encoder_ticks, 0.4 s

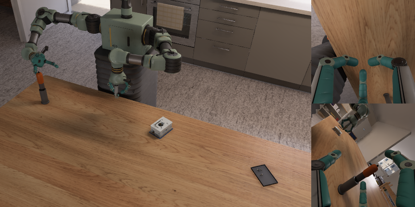R joints 81 92 -117 102 0 75 92, 382 -353 183, 43 90 9, 81 -44 39, 115, tips 0 -66 146, 57 33 146, -57 33 146. L joints 99 36 -94 122 -117 106 69, 403 129 140, 0 0 -100, 96 28 0, 26, tips 0 21 132, 18 -11 132, -18 -11 132. Torso joints 276. Base. Camera 1623 796 1158, -74 -27 -61, -37 93 4
2973,3099,716,3212,2048,2897,3096,115,0,-66,146,57,33,146,-57,33,146,3171,2456,982,3440,717,3249,2833,26,0,21,132,18,-11,132,-18,-11,132,276,0,0,2048

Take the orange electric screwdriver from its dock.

2947,3144,719,3202,2191,2744,3322,115,0,-66,146,57,33,146,-57,33,146,3177,2456,985,3438,723,3253,2829,26,0,21,132,18,-11,132,-18,-11,132,272,0,0,2048
